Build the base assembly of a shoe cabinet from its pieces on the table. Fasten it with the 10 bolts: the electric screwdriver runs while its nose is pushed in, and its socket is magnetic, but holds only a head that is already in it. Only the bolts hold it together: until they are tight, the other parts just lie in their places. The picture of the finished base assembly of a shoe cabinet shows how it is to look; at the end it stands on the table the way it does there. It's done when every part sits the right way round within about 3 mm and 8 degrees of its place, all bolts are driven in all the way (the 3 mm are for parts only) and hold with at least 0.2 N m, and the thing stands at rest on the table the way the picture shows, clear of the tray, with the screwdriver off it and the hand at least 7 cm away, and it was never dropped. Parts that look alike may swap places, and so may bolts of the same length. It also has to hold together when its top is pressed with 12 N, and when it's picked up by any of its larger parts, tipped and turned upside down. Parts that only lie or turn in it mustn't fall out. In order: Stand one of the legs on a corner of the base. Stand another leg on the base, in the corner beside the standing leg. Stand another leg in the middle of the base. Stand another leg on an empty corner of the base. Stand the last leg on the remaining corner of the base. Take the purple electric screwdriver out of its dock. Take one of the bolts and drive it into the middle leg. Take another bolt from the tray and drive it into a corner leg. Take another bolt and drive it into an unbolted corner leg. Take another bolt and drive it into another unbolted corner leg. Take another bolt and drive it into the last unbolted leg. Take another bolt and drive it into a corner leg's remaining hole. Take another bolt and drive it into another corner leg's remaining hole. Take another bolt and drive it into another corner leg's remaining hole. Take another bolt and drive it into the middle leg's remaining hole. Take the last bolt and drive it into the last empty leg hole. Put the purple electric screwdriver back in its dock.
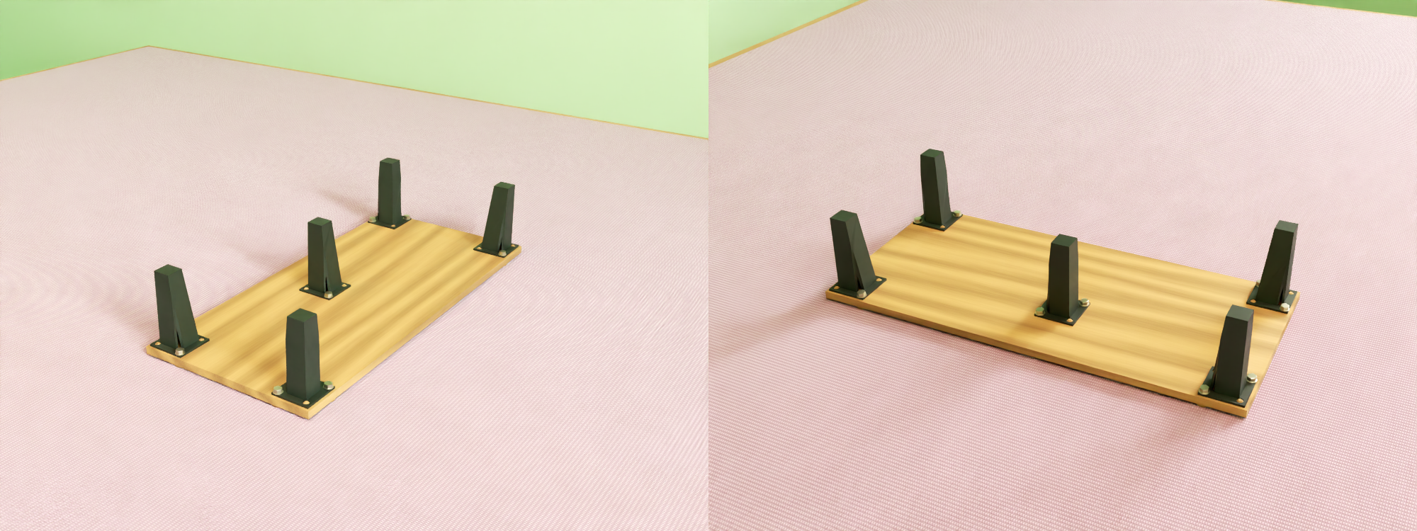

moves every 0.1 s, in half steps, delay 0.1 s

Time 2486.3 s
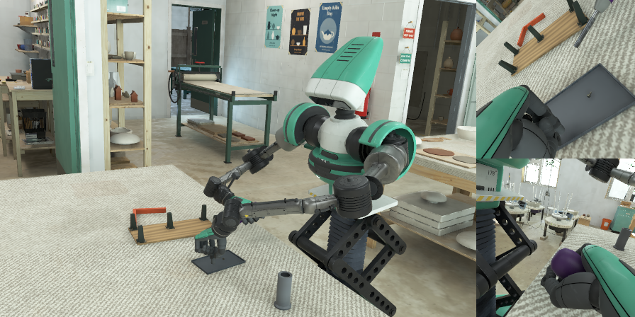C514 R529655628560580502551463422000t535563603i520535571m505536568r491533563l478532560e526618714 L492658563500600499561499421000t521456581i518452625m506457574r490460566l478461560e584588525

L533500585502500498500
L524504567
L518514545
L509518524500500500500
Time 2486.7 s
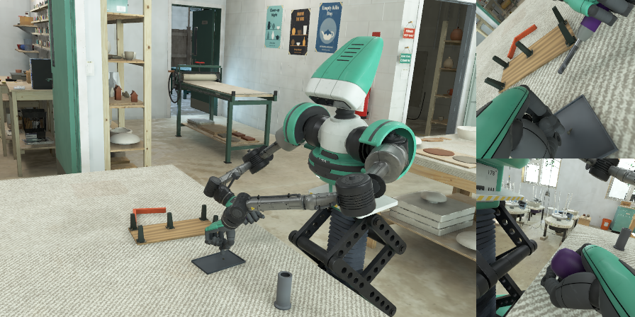C514 R529655628560580502552463422000t535563603i520535571m505536568r491533563l478532560e526618714 L498660577501600499561499421000t521456581i518452625m506457574r490460566l478461560e584588525

Rr499512492 L502514506
L500508492
L500504488
L498500486e500494498
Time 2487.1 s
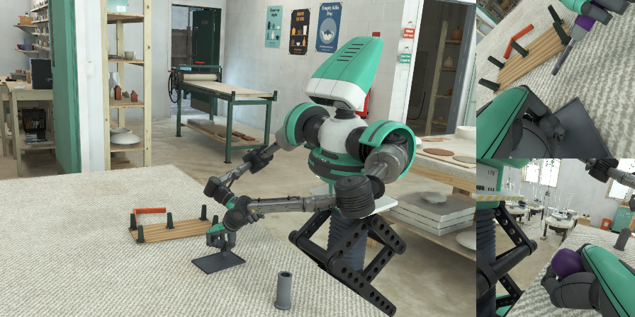C514 R529655628560580502552463422000t535563603i520535571m505536568r491533563l478532560e526618714 L498662577501600499561499421000t521456581i518452625m506457574r490460566l478461560e584589525

Ri502510484 L498500486
Rl501509489 L498498486
L496498488
L496496486
